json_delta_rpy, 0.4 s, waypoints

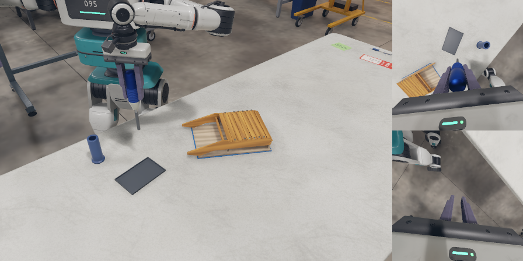R 344 -319 271, 0 0 -100, 100 -8 0, 22. L 422 241 269, 1 0 -100, 1 -100 0, 37. Base. Camera 1203 611 809, -76 -16 -63, -21 98 0

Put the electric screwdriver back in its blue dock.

{"right": {"position": {"x": 23.4, "y": 28.1, "z": 0.7}, "rotation": {"roll": -0.4, "pitch": 0.4, "yaw": 4.2}}, "left": {"position": {"x": -19.7, "y": 32.9, "z": 1.1}, "rotation": {"roll": -0.3, "pitch": 0.1, "yaw": 4.2}, "grip": 0.21}, "base": {"forward": 0.0, "left": 0.3, "turn_left": -0.1}}
